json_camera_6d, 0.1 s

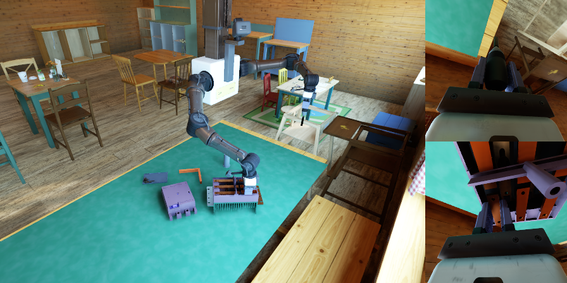R 177 247 1275, 0 85 53, -4 -53 85, 18. L 620 -241 1684, 0 85 53, 47 -47 75, 37. Base. Camera 1024, 0 -85 -53
{"right": {"position": [0.177, 0.247, 1.275], "rotation": [-0.999, 0.019, -0.032, -0.037, -0.526, 0.850], "gripper": 0.018}, "left": {"position": [0.620, -0.241, 1.684], "rotation": [-0.885, -0.246, 0.396, 0.466, -0.466, 0.753], "gripper": 0.037}, "base": [0.000, 0.000, 0.000]}

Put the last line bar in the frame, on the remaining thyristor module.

{"right": {"position": [0.178, 0.248, 1.275], "rotation": [-0.999, 0.018, -0.033, -0.038, -0.524, 0.851], "gripper": 0.000}, "left": {"position": [0.620, -0.242, 1.684], "rotation": [-0.885, -0.246, 0.396, 0.466, -0.466, 0.753], "gripper": 0.000}, "base": [0.000, 0.000, 0.000]}
